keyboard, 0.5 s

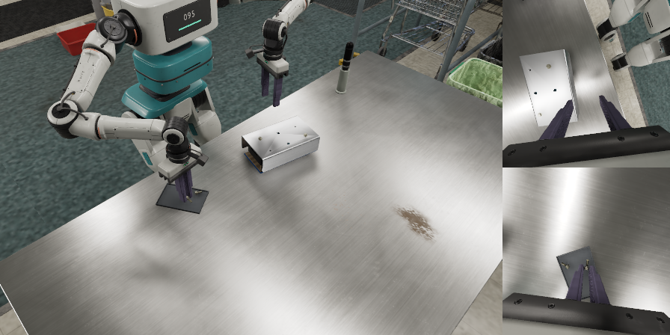R -194 936 822, 0 100 -1, -65 0 -76, 14. L 80 832 1203, 0 100 0, -51 1 86, 64. Base. Camera 1745, 1 70 71, 100 -1 0

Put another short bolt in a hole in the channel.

R> d10 r3 w7 i2 e3 l1 x6
